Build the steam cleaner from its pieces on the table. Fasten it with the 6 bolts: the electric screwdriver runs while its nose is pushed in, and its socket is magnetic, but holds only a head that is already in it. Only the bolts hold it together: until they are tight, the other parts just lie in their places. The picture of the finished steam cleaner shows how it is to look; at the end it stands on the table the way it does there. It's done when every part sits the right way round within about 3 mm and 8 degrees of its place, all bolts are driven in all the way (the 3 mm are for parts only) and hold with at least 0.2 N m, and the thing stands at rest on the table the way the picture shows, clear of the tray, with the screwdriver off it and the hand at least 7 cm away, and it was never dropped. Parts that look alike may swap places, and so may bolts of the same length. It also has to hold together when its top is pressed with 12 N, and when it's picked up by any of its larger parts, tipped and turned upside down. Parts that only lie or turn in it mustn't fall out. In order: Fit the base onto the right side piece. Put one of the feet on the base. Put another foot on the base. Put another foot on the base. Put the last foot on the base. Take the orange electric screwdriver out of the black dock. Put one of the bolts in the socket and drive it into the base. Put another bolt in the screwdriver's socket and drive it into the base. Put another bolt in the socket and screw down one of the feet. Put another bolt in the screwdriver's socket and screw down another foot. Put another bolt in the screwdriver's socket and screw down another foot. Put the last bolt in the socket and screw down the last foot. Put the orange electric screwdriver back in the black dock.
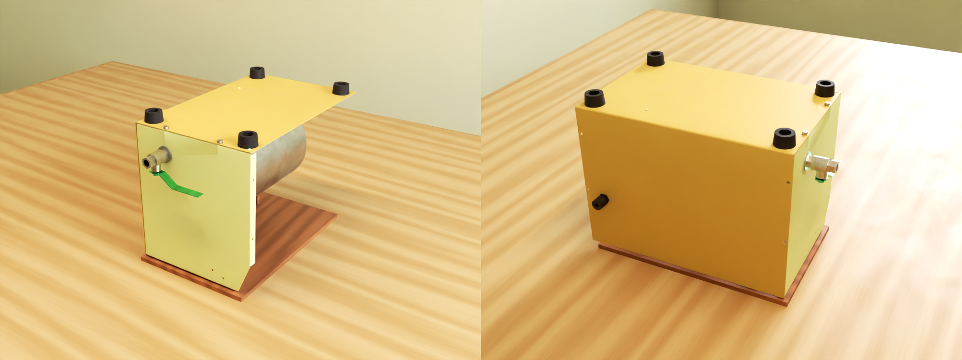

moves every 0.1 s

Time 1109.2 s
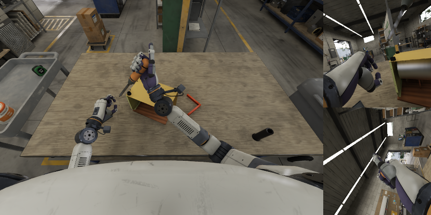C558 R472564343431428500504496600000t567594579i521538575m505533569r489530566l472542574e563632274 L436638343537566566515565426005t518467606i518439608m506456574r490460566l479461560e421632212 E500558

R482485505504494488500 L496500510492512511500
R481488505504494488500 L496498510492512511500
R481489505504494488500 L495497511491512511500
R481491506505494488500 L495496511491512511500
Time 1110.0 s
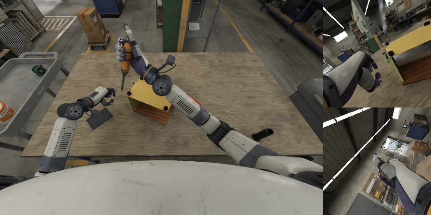C558 R456558346414454480484486598000t567594579i521538575m505533569r489530566l472542574e563620293 L433637350530589535471544415005t518467606i518439608m506456574r490460566l479461560e398626235 E500558

R480502505505494487500 L496491511491512511500
R480506505504494488500 L496490511491512511500
R481508506504494488500 L497490510491512511500
R483510505504494488500 L497488510492512511500
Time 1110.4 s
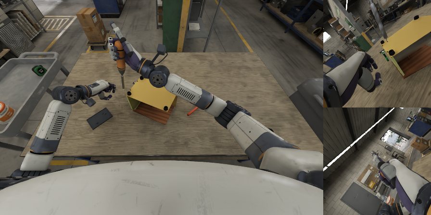C558 R447561347410470470473484595000t567594579i521538575m505533569r489530566l472542574e569603308 L431633354520596520452527417005t518467606i518439608m506456574r490460566l479461560e389618250 E500558

R485510505505495489500 L497487510492511511500
R487515504504496490500 L497486510492511511500
R489518504503497492500 L497486509492510509500
R493520502 L497487508494508508500
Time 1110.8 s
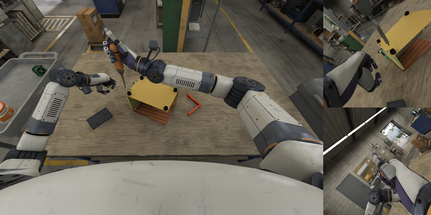C558 R442567349409483463466484593000t567594579i521538575m505533569r489530566l472542574e571584318 L429628358508599507437510423005t518467606i518439608m506456574r490460566l479461560e385611264 E500558

R498519501501499497500 L498489506495507507500
R500517499 L499491505496506506500
R501511500 L499492504497505504500
R500507499r500502494 L500496502498502502500
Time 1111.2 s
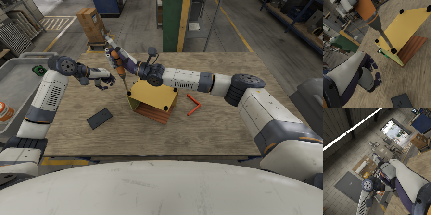C558 R441574349409485462465484592000t567594579i521538575m505533569r489530566l472542574e570583318 L428625360500600500430500428005t518467606i518439608m506456574r490460566l479461560e385606272 E500558

R500502500
hold
Ri501500495
Rm500503493
hold
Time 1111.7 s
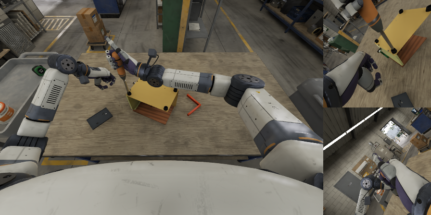C558 R441575349409485462465484592000t567594579i522538574m505533569r489530566l472542574e570583318 L428624360499600500430499429005t518467606i518439608m506456574r490460566l479461560e386606273 E500558

Ri500500495
hold
hold
Rm500503493
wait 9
R500499501
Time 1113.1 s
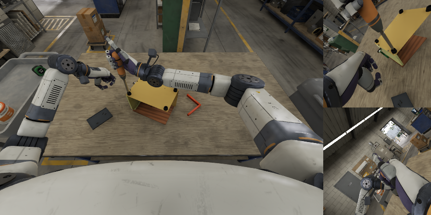C558 R441575349409485462465484592000t567594579i522538574m505533569r489530566l472542574e570583318 L428624360499600500430499429005t518467606i518439608m506456574r490460566l479461560e385606273 E500558

R501499502
R501500502
R501501501
R500503500
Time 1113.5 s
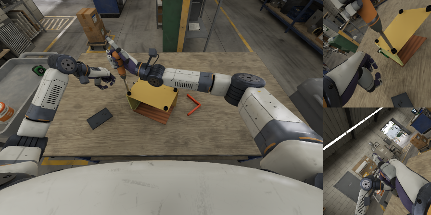C558 R442575350409485462465484592000t567594579i522538574m505533569r489530566l472542574e570582318 L428624360499600500430499429005t518467606i518439608m506456574r490460566l479461560e385606273 E500558

R500503500
R500504499
R500503500
R500503500
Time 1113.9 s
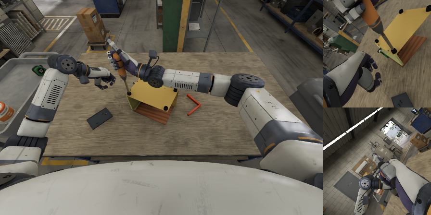C558 R442577350409485462465484592000t567594579i522538574m505533569r489530566l472542574e570583318 L428624360499600500430499429005t518467606i518439608m506456574r490460566l479461560e386606273 E500558

R500502500
hold
R500501499
hold
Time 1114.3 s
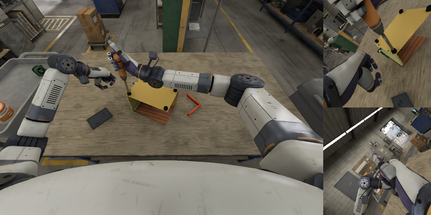C558 R442578350409485462465484592000t567594579i522538574m505533569r489530566l472542574e570583318 L428624360499600500430499429005t518467606i518439608m506456574r490460566l479461560e385606273 E500558

R500501499
R500501500
R500501500
R500501500
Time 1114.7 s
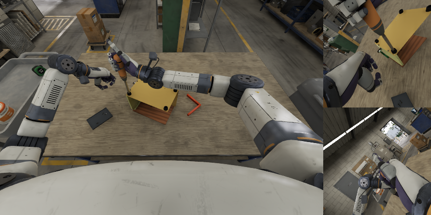C558 R442578350409485462465484592000t567594579i522538574m505533569r489530566l472542574e570583318 L428624360499600500430499429005t518467606i518439608m506456574r490460566l479461560e385606273 E500558

R500501499
R500502499
R501501499
R501501499
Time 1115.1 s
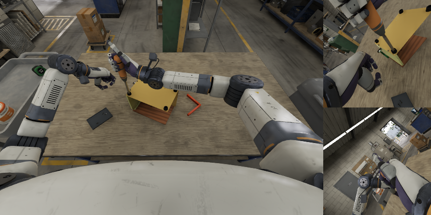C558 R442579350409485462465484592000t567594579i522538574m505533569r489530566l472542574e570584318 L428624360499600500430499429005t518467606i518439608m506456574r490460566l479461560e385606273 E500558

hold
R500501499
hold
R500499500
R500499500
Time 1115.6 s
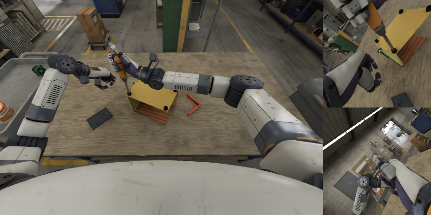C558 R442579350409485462465484592000t567594579i522538574m505533569r489530566l472542574e570584318 L428624360499600500430499429005t518467606i518439608m506456574r490460566l479461560e385606273 E500558

hold
hold
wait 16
R499500500
hold
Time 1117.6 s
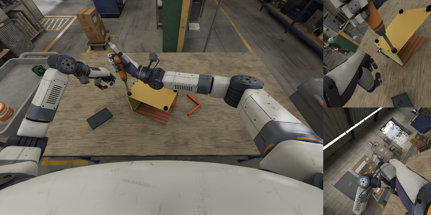C558 R442579350409485462465484592000t567594579i522538574m505533569r489530566l472542574e570584318 L428624360499600500430499429005t518467606i518439608m506456574r490460566l479461560e385606273 E500558

R499500498
R500500497
R500501497
hold
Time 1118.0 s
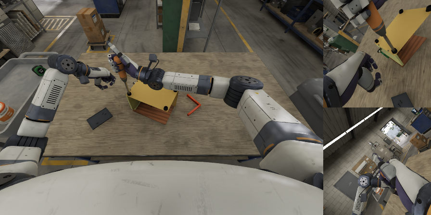C558 R442579349409485462465483592000t567594579i522538574m505533569r489530566l472542574e570585318 L428624360499600500430499429005t518467606i518439608m506456574r490460566l479461560e385606273 E500558

R498500500
R499500501
R501500502
R503500502
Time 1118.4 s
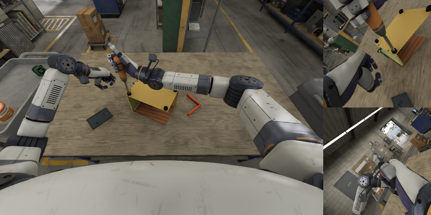C558 R441579349409485462464483592000t567594579i522538574m505533568r489530566l472542574e570584318 L428624360499600500430499429005t518467606i518439608m506456574r490460566l479461560e386606273 E500558

R503500502
R502500500
R501500499
R500500499
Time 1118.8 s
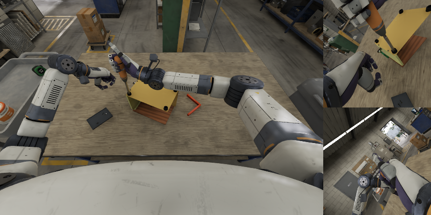C558 R442579349409485462465483592000t567594579i522538574m505533568r489530566l472542574e570584318 L428624360499600500430499429005t518467606i518439608m506456574r490460566l479461560e386606273 E500558

R498499500
R497499501
R497500502
R498499501r499503494
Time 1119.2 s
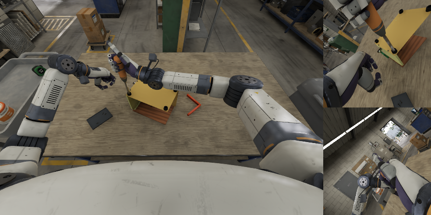C558 R441579350409485462465484592000t567594579i522538574m505533568r489530566l472541574e569584318 L428624360499600500430499429005t518467606i518439608m506456574r490460566l479461560e385606273 E500558

R499499499
R501499498
R502499499
R503500499
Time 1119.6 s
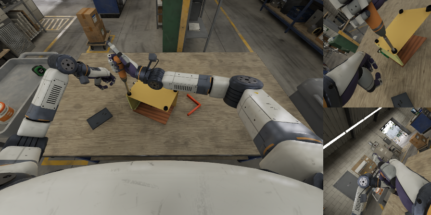C558 R441579349409485462465484592000t567594579i522537574m505533568r489530566l472542574e570584318 L428624360499600500430499429005t518467606i518439608m506456574r490460566l479461560e385606273 E500558

R503500500
R501500500
R499500500
hold
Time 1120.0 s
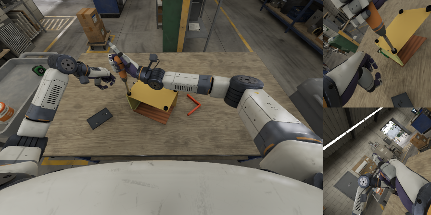C558 R442579349409485462465483592000t567594579i522537574m505533568r489530566l472542574e570584318 L428624360499600500430499429005t518467606i518439608m506456574r490460566l479461560e385606273 E500558

R499500500
hold
hold
hold
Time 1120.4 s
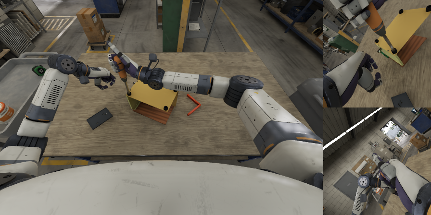C558 R441579349409485462465484592000t567594579i522537574m505533568r489530566l472542574e570584318 L428624360499600500430499429005t518467606i518439608m506456574r490460566l479461560e385606273 E500558

Re499520492
hold
hold
hold
Rm500503493
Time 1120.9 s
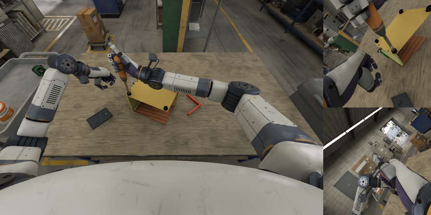C558 R441579349409485462465484592000t567594579i522537574m505533568r489530566l472542574e569589316 L428624360499600500430499429005t518467606i518439608m506456574r490460566l479461560e385606273 E500558

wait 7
R500501500
R500503500
R500504500
hold
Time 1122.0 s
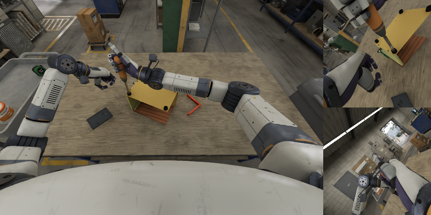C558 R441580349409485462465483592000t567594579i522537574m505533568r489530566l472542574e569589316 L428624360499600500430499429005t518467606i518439608m506456574r490460566l479461560e385606274 E500558

R500504501
R500505501
hold
hold
hold
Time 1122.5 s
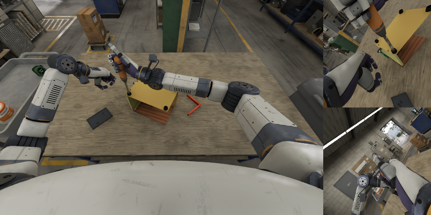C558 R441580349409485462464483592000t567594579i522537574m505533568r489530566l472542574e569589316 L428624360499600500430499429005t518467606i518439608m506456574r490460566l479461560e385606274 E500558

R500505501
hold
hold
R500505501
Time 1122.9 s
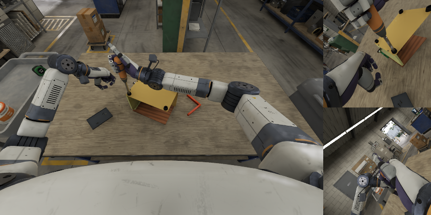C558 R441580349409486462464483592000t567594579i522537574m505533568r489530566l472542574e569589316 L428624360499600500430499429005t518467606i518439608m506456574r490460566l479461560e385606274 E500558

R500505501499500501500
hold
hold
hold
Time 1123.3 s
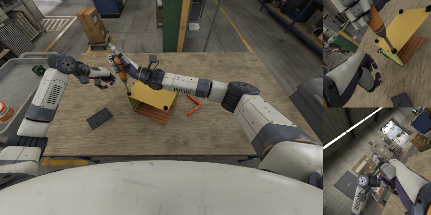C558 R441580349409485462464483592000t567594579i522537574m505532568r489530566l472542574e569589316 L428624360499600500430499429005t518467606i518439608m506456574r490460566l479461560e385606274 E500558

R500505501
hold
hold
hold
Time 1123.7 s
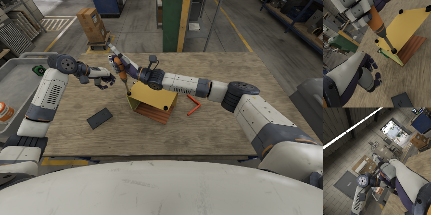C558 R441581349409485462464483592000t567594579i522537574m505532568r489530566l472542574e569589316 L428624360499600500430499429005t518467606i518439608m506456574r490460566l479461560e385606274 E500558

hold
hold
R500505501
hold
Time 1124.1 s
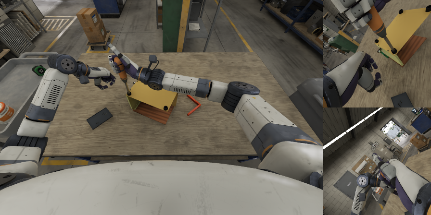C558 R441581350409485462464483592000t567594579i522537574m505532568r489530566l472542574e569589316 L428624360499600500430499429005t518467606i518439608m506456574r490460566l479461560e385606274 E500558

hold
hold
hold
hold
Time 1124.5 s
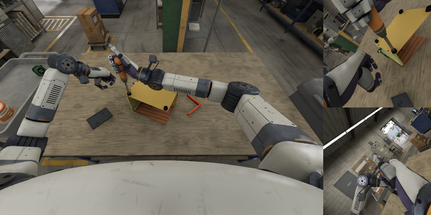C558 R441581350409485462464483592000t567594579i522537574m505532568r489530566l472542574e569589316 L428624360499600500430499429005t518467606i518439608m506456574r490460566l479461560e385606274 E500558

hold
R500505501
hold
hold
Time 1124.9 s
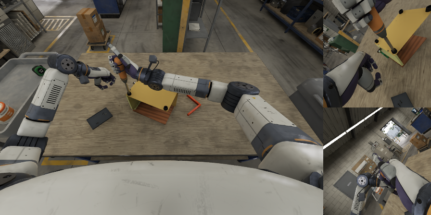C558 R441581350409485462464483592000t567594579i522537574m505532568r489530566l472542574e569589316 L428624360499600500430499429005t518467606i518439608m506456574r490460566l479461560e385606274 E500558

hold
hold
hold
hold
